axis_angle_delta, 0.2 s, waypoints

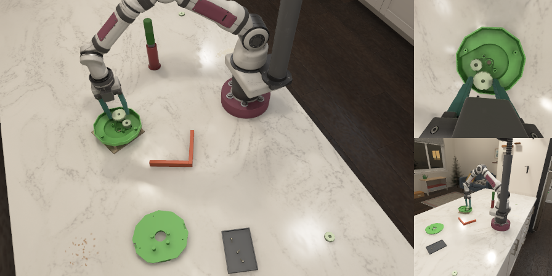R 431 -74 53, -9 1 -100, 98 -16 -10, 46. Camera 464 763 943, -23 -56 -80, -92 39 -1

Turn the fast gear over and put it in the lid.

position: 0.0 0.0 -0.3; rotation: -0.38 -0.10 -0.92 0.8; gripper: 3.6
